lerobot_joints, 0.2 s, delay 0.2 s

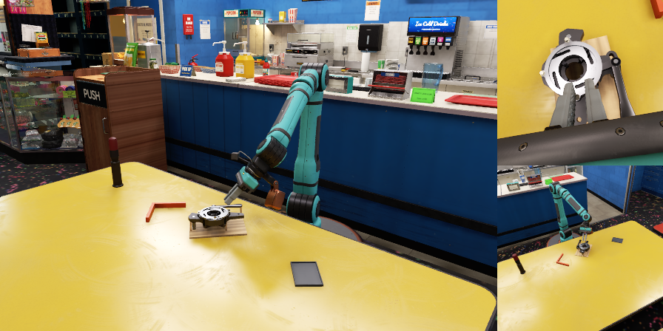R joints -2 -11 127 -49 49 -94, 590 -111 864, 38 -55 -74, -83 -56 -1, 14. Base. Camera 1694 492 1424, -85 -41 -33, -43 90 0
{"j1.pos": -1.7, "j2.pos": -11.0, "j3.pos": 127.1, "j4.pos": -48.7, "j5.pos": 49.4, "j6.pos": -94.1, "grip.pos": 13, "forward.pos": 0.0, "left.pos": 0.0, "turn_left.pos": 0.0}

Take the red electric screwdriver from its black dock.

{"j1.pos": 12.5, "j2.pos": -13.5, "j3.pos": 125.7, "j4.pos": -43.1, "j5.pos": 42.9, "j6.pos": -110.2, "grip.pos": 60, "forward.pos": 0.0, "left.pos": 0.2, "turn_left.pos": 0.0}
